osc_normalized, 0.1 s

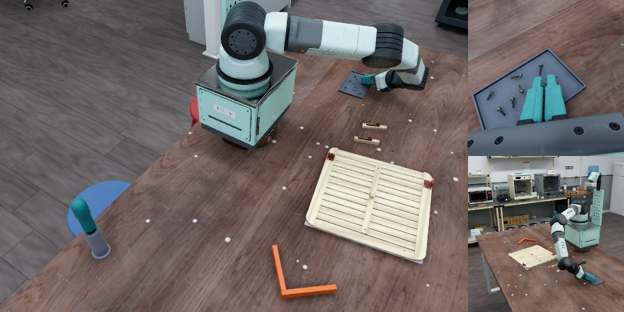R 246 463 21, -75 37 -54, 44 90 0, 6. Camera 485 -837 903, -37 57 -73, 84 54 0

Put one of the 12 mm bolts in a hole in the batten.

[0.003, -0.009, 0.059, -0.010, 0.004, 0.000, 0.88]
